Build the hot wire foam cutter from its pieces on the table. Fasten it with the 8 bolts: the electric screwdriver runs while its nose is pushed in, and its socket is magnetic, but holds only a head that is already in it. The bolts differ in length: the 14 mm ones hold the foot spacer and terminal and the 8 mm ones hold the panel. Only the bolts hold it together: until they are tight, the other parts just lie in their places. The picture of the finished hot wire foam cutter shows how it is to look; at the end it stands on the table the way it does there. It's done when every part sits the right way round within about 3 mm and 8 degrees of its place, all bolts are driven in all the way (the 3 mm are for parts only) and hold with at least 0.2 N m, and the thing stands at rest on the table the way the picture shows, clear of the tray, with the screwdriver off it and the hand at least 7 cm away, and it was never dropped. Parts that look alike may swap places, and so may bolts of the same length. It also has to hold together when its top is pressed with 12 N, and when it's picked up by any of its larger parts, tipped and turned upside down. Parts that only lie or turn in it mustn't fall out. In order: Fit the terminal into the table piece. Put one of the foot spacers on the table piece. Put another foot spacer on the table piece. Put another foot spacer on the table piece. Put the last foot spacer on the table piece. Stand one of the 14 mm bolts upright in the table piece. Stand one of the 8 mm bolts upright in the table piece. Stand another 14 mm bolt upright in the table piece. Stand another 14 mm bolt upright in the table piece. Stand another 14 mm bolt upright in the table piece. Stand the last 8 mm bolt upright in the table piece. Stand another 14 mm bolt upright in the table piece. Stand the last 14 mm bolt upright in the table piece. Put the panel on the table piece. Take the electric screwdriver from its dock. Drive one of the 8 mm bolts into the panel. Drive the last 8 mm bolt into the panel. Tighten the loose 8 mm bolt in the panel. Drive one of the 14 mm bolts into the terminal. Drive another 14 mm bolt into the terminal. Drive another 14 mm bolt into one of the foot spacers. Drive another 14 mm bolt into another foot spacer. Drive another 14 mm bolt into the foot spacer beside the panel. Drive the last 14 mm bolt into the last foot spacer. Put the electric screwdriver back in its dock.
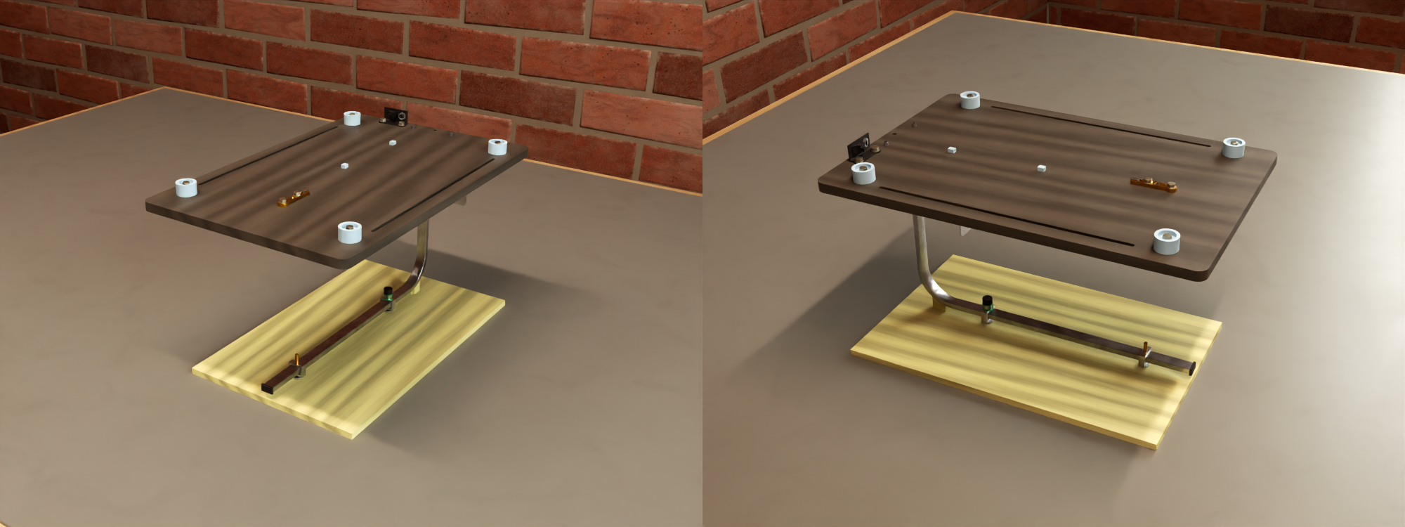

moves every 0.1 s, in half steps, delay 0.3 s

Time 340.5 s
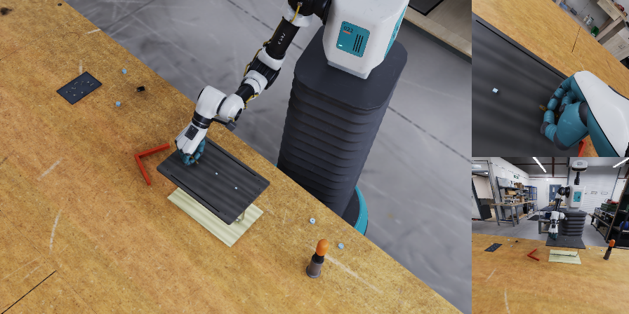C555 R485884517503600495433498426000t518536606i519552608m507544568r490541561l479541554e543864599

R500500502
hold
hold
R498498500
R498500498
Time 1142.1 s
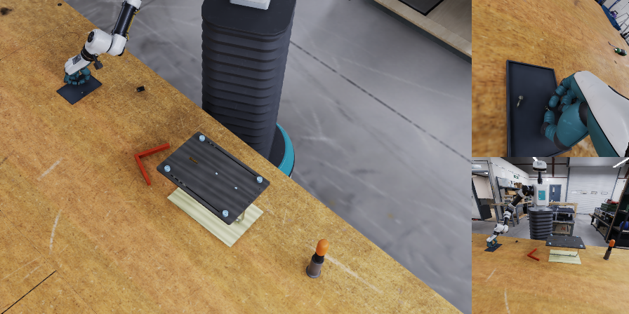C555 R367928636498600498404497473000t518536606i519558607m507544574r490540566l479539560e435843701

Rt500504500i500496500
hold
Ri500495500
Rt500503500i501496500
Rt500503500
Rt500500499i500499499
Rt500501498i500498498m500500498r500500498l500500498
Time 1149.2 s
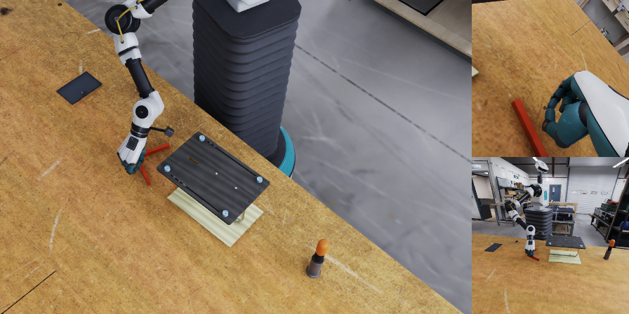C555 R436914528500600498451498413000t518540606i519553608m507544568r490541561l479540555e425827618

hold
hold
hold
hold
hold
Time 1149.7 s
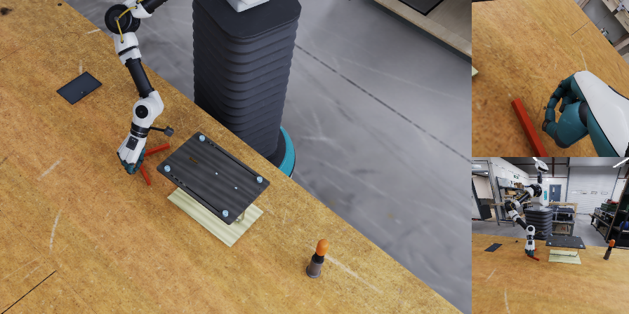C555 R435914528500600498451498413000t518540606i519553608m507544568r490541561l479540555e425827618

hold
hold
Rt500501500
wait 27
R503490490496500500500
R505478469490502499500
R506462447484504500500
R509450431478506500500
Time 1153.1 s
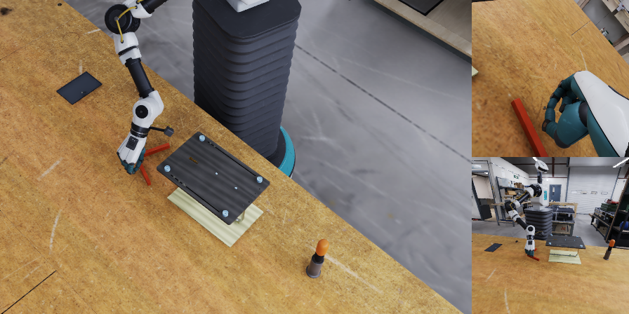C555 R435914528500600497451498413000t518540606i520552608m507544568r490541561l479540555e425827618

R514442422472506501500
R518436420470504499500
R520432423472504499500
R520426425472502501500
R523424429472500501500
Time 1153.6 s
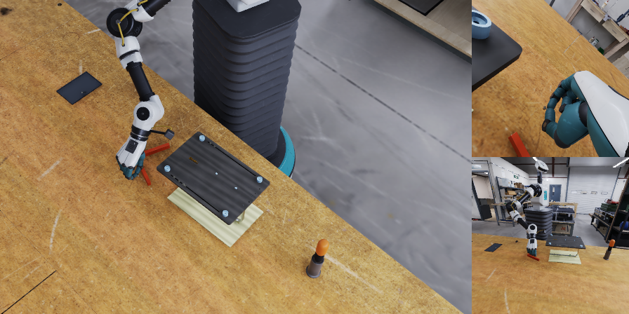C555 R437905514499598482448485416000t518540606i520552608m507544568r490541561l479540555e427829614

R527424431472498503500
R533422434472498503500
R536422442472498505500
R541420449473496507500
R546418457473496509500
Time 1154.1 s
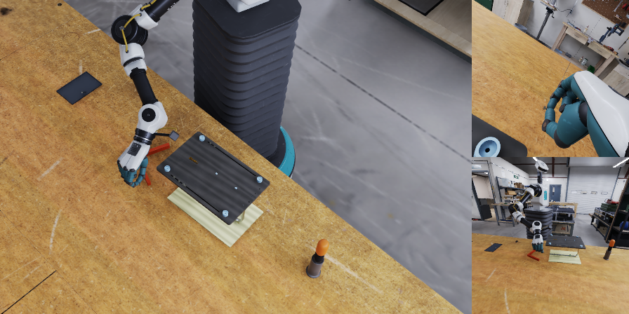C555 R442887494499591460448465422000t518540606i520552608m507544568r490541561l479540555e432832608

R550418463475496509500
R557416468475496509500
R566418477477498508500
R575424486481500506500
R585438501486502503500
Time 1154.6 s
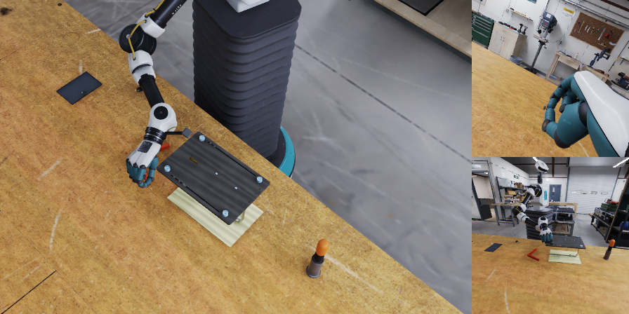C555 R452868481495580440452445431000t518540606i520552608m507544568r490541561l479540555e439836602

R591458521492506501500
R589484541499508494500t501502499
R580508554509510487500
R569530565518510484500
R562542570524508481500
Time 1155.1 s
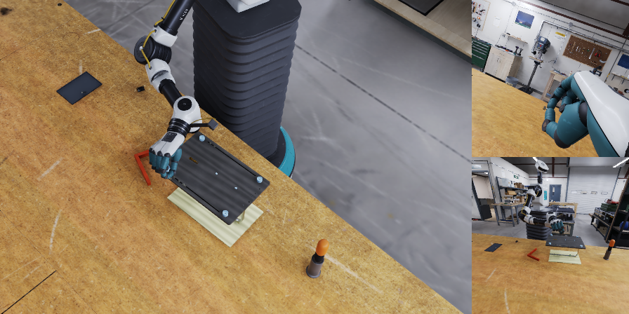C555 R470851478491570429455434440000t518540606i520552608m507544568r490541561l479540555e452846599

R554550571526506481500
R548554571528504481500
R546556572530504483500
R546552574530502483500
R546550574532500483500
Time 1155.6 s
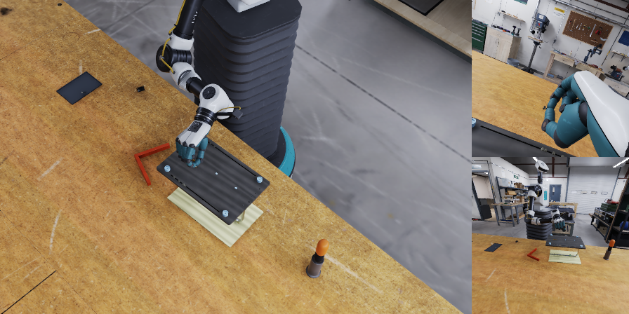C555 R488859494497581441442450436000t518540606i520552608m507544568r490541561l479540555e467858606

R546550578532500483500t500502499
R544544574531498485500
R539538566527498485500
R530530551521498488500
R522522538515498492500
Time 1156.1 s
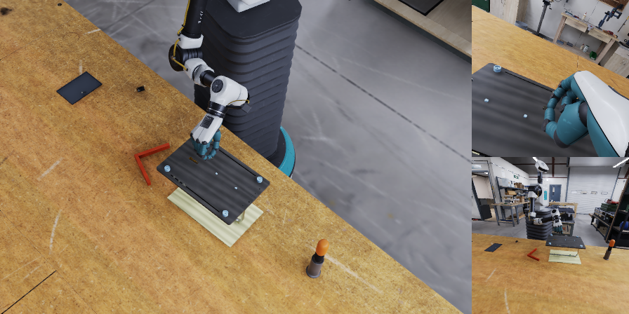C555 R499873513509593464435478427000t518540606i520552608m507544568r490541561l479540555e477864615

R515516525510498497500
R510516515506498497500
R505512508504500498500
hold
hold
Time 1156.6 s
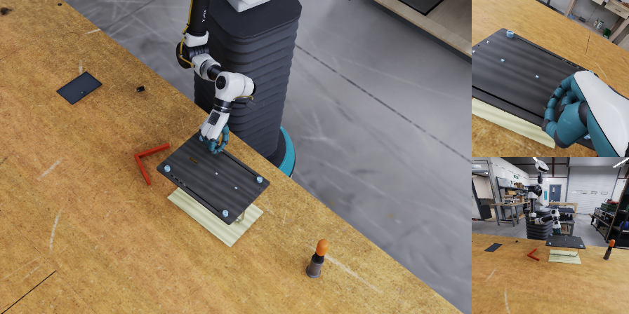C555 R507881526518596480435496424000t518540606i520552608m507544568r490541561l479540555e482866622

hold
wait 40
R506496499
R510496497
R514496495500500502500
R512498495
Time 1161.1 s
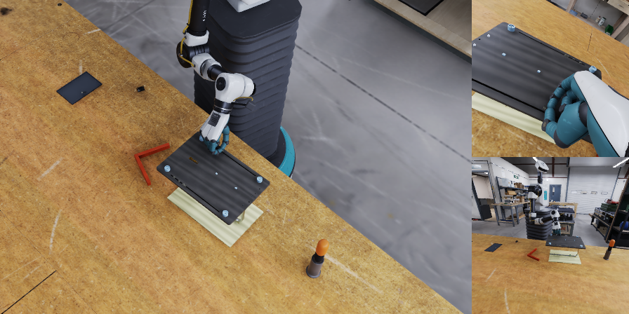C555 R507883527519596481435498424000t518540606i520552608m507544568r490541561l479540555e482867623

R508500497
R504506500
R502506502
R502504502
hold
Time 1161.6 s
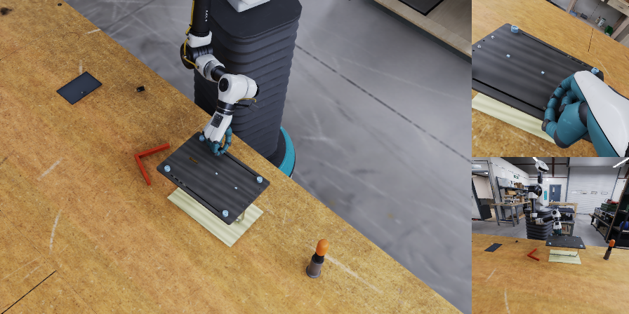C555 R509883526518597481435498424000t518540606i520552608m507544568r490541561l479540555e485867622

R502498502
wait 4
R500498502
R500500502
hold
R502500502
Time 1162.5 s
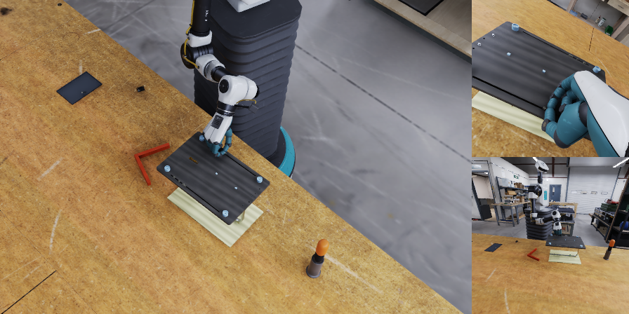C555 R509884526518597481435498424000t518540606i520552608m507544568r490541561l479540555e485867622

hold
R502500502
R502500500
hold
R502498502t500501500
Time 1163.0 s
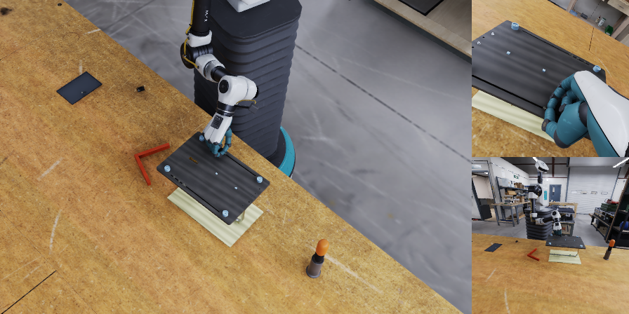C555 R509885526518597481435498424000t518540606i520552608m507544568r490541561l479540555e485867623

hold
hold
hold
hold
hold
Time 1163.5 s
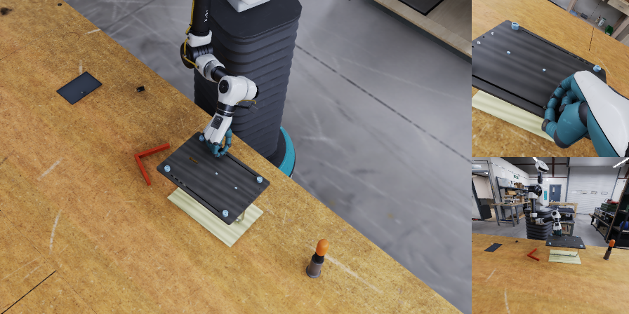C555 R509885526518597481435498424000t518540606i520552608m507544568r490541561l479540555e485867623

hold
hold
hold
hold
hold
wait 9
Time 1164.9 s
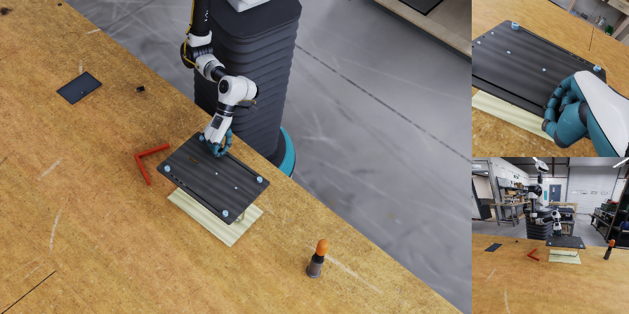C555 R509885526518597481435498424000t518540606i520552608m507544568r490541561l479540555e485867623

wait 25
R500498502
hold
hold
hold
R502498500
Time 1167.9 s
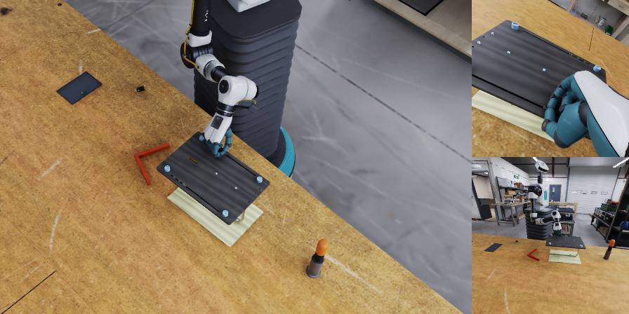C555 R509885526518597481435498424000t518540606i520552608m507544568r490541561l479540555e485867623

hold
hold
hold
hold
hold
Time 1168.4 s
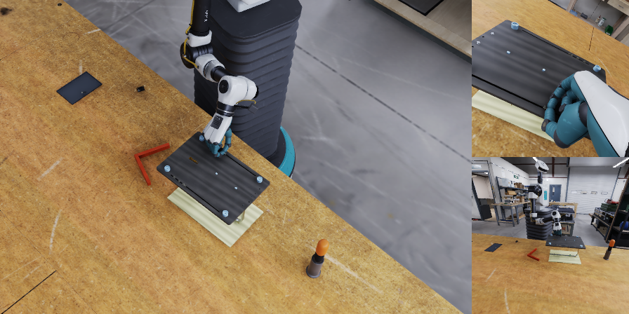C555 R509885526518597481435498424000t518540606i520552608m507544568r490541561l479540555e485867623

hold
hold
hold
Ri500498499
Rt500501500i500499500
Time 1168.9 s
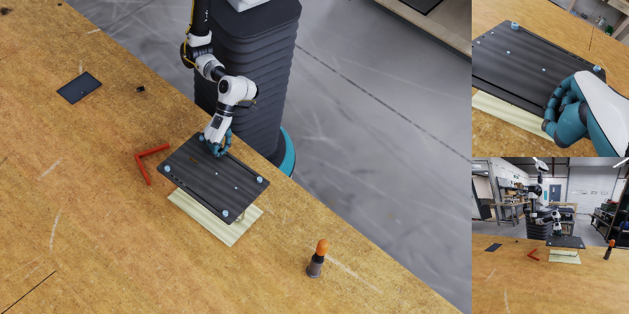C555 R509885526518597481435498424000t518540606i520552608m507544568r490541561l479540555e485867623

Rt500499500i500501500
R500498502t500497500i500503500
Rt500494501i500505500
Rt500495501
hold
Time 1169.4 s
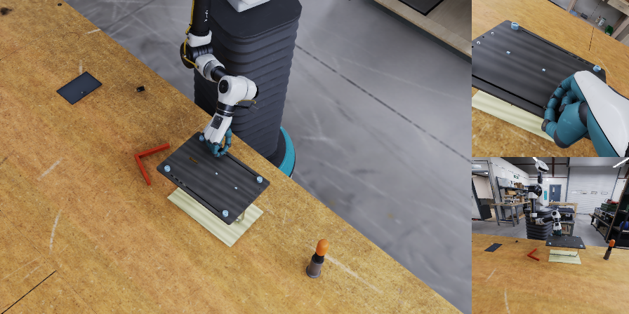C555 R509885526518597481435498424000t518540606i519552608m507544568r490541561l479540555e485867623

Rt500497500
hold
R502494500
R502488500
R502480500t500500501i500502500m500500501r500500501l500500501
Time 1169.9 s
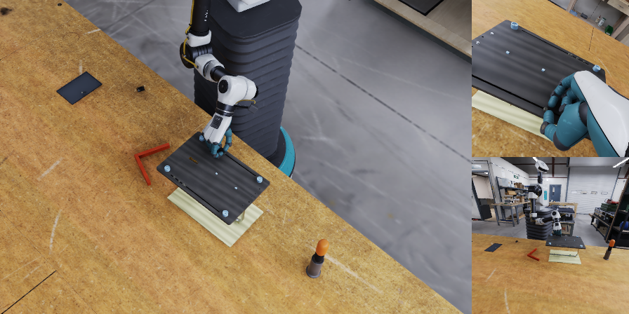C555 R509885526518597481435498424000t519535606i519557608m507544568r490541561l479540555e485867623

R502474502t499501500i499502500m500500503r500500502l500500502
R498466504m499500504r500499503l500499503
R495462507m499500504r500499503
R495470507
Rm500500502r500500502l500500501
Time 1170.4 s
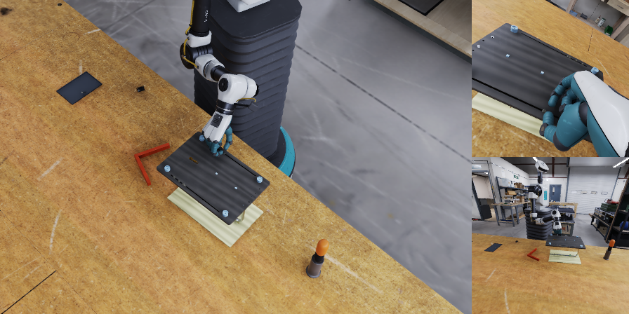C555 R509882526518596481435498424003t518534607i519559608m507544569r490541562l478540556e485867622

hold
hold
hold
hold
hold
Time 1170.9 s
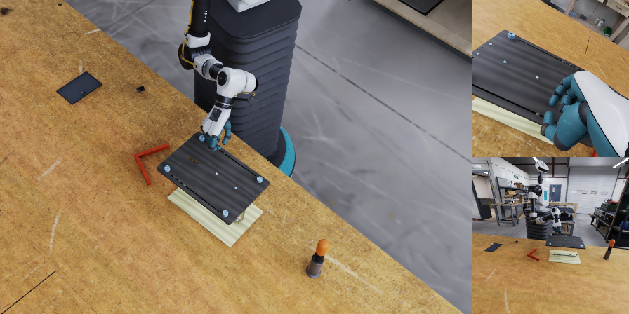C555 R508877527518597481435498424002t518534606i518559608m506543574r490540566l478539559e483866620

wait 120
R500486502498498502500t500499500i500501500
R494466503494496505500
R486452503489494509500
R478454504484490518500
R472464505480484522500
R466468506480482524500
R466470504480480524500
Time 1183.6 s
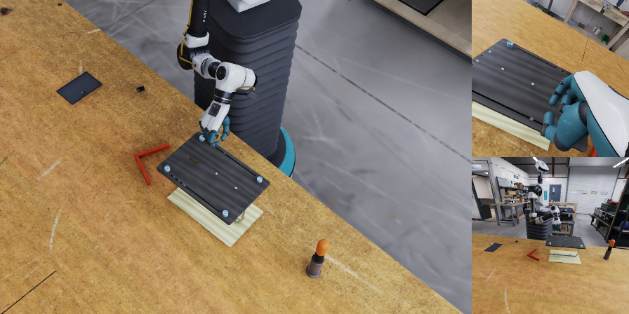C555 R505871527515596477438491422003t518534606i518560608m506544574r490540566l478539559e482866620

R468470503480478524500
R472472503482478522500
R476476503486480518500
R482482502489484513500
R488486501493488509500
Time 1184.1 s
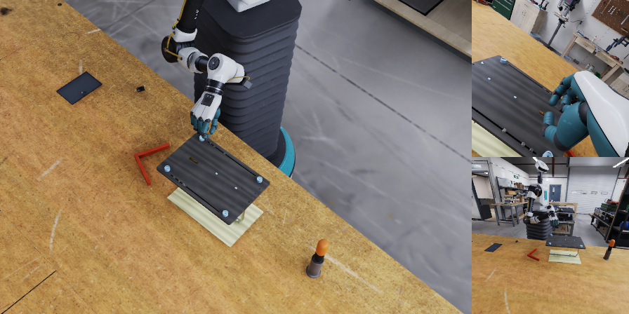C555 R496863527500592462457466417003t518534606i518560608m506544574r490540566l478539559e469864625

R494490501495490507500
hold
hold
hold
hold
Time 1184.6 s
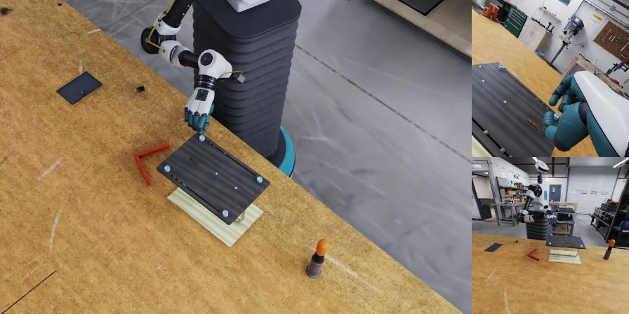C555 R492860527496589455471456415003t518534606i518560608m506544574r490540566l478539559e452856626

R502498500
hold
B496499500
B490497500
B484496500
B478494500
B472493500
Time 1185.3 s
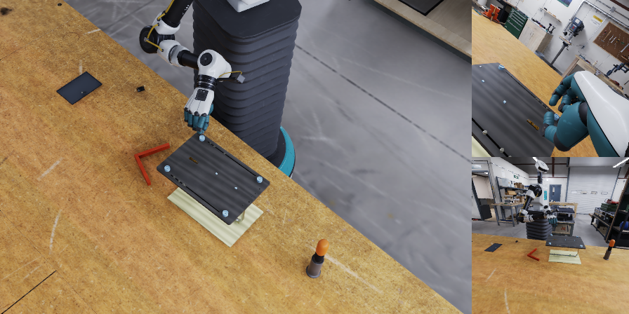C555 R492860527496589455471456415003t518534606i518560608m506544574r490540566l478539559e450855626

B467491500
B463490500
B458488501
B453487501
B449487500
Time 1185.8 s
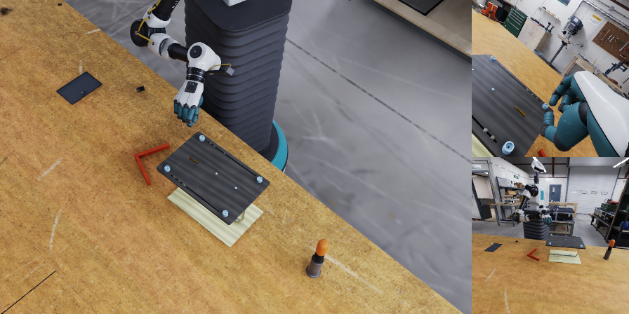C555 R482860536496589455471456415003t518534606i518560608m506544574r490540566l478539559e440855635

B446486500
B444485500
B442484500
B440484501
B439484501
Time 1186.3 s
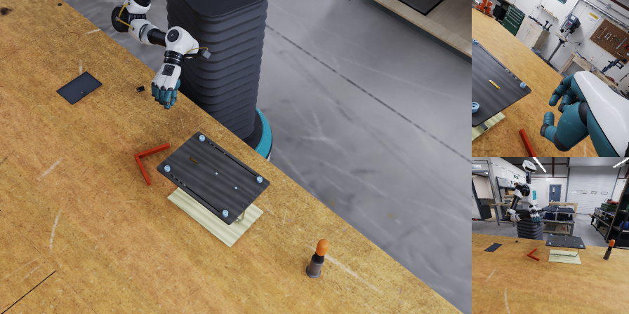C555 R462860554496589455471456415003t518534606i518560608m506544574r490540566l478539559e421855653

B439484500
B439484500
B442484501
B442484501
B445485500
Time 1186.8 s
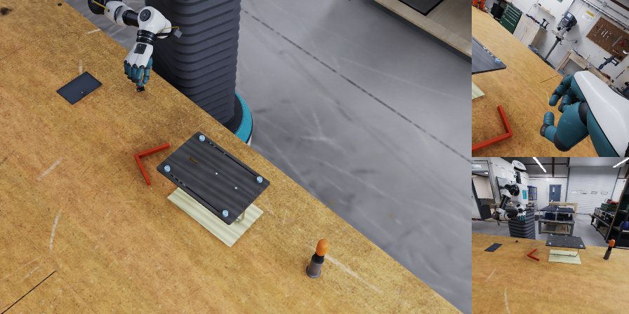C555 R438860577496589455471456415003t518534606i518560608m506544574r490540566l478539559e396855676

B447486500
B451487500
B455488500
B459489500
B465491501
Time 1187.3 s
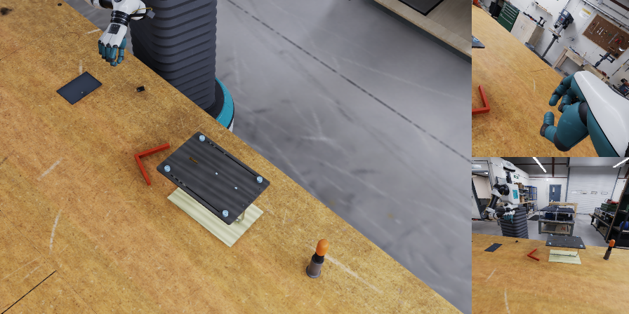C555 R415860599496589455471456415003t518534606i518560608m506544574r490540566l478539559e373855697

B470492501
B475493500
B481495500
B487497500
B493498500
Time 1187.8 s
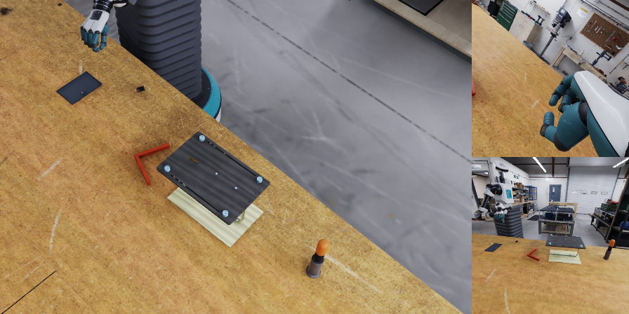C555 R399860614497589455471456415003t518534606i518560608m506544574r490540566l478539559e358856712

hold
hold
hold
hold
hold
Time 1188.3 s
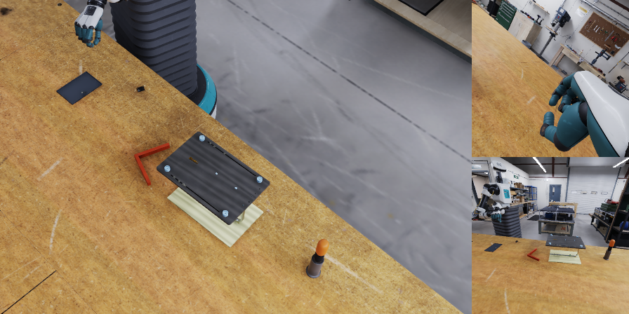C555 R394860618497589455471456415003t518534606i518560608m506544574r490540566l478539559e353856716

hold
hold
hold
hold
hold
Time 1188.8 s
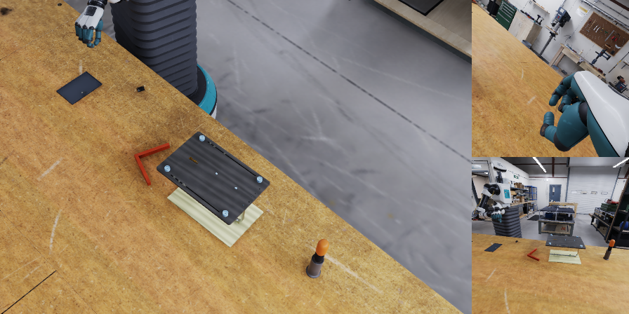C555 R395860618497589455471456415003t518534606i518560608m506544574r490540566l478539559e353855716

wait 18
R504500500
R502514500504494504500
R500532498511486507500
R496552496517478510500
R493566495519472510500
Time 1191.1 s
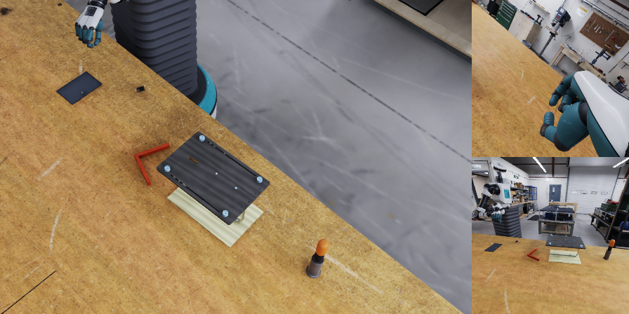C555 R395860617496589455471456415003t518534606i518560608m506544574r490540566l478539559e353855716

R488574497521470510500
R484576500521470510500
R480578504523472508500
R479582508523472506500
R473586511523470504500
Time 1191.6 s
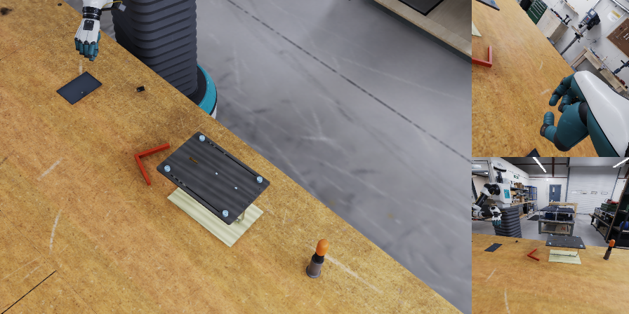C555 R392876617497595468494468405003t518534606i518560608m506544574r490540566l478539559e342847714

R467590512523470504500
R459588512520474502500
R455586513520476498500
R455576511516480496500
R458564506512484497500
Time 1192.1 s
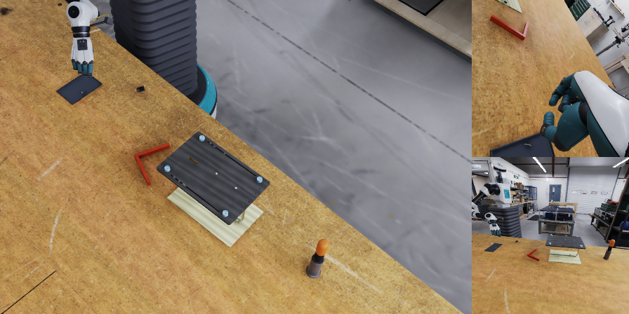C555 R385899620498599487519487403003t518534606i518560608m506544574r490540566l478539559e333837713

R468550505506490497500
R478538504
R490528503502498500500
R498518502
R502510500
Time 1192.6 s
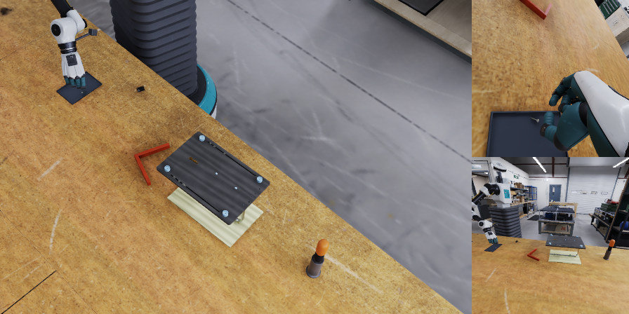C555 R374916622502600497533497406003t518534606i518560608m506544574r490540566l478539559e333836713

hold
hold
hold
hold
hold
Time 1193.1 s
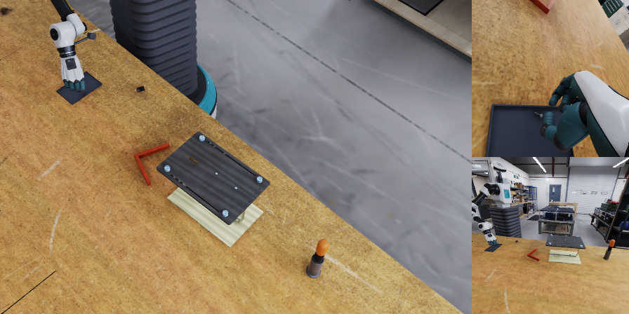C555 R373920623502600498533497406003t518534606i518560608m506544574r490540566l478539559e335840714

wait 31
R502498502
R502506502500496500500
R502514502500494500500
R502518502498492500500
R502518502498492500500
R502516502500494500500
R502512502
R502510502
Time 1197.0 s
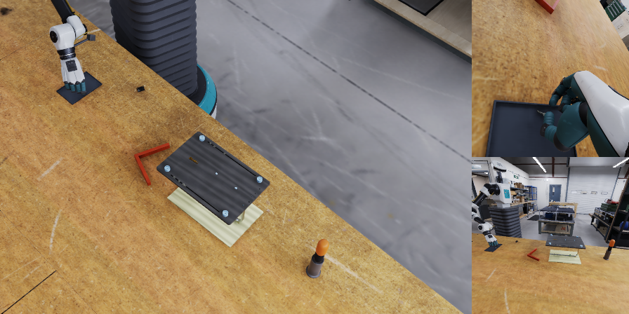C555 R373923623502600497537496407003t518534606i518560608m506544574r490540566l478539559e337841714

R502506502
R502502500
hold
hold
hold
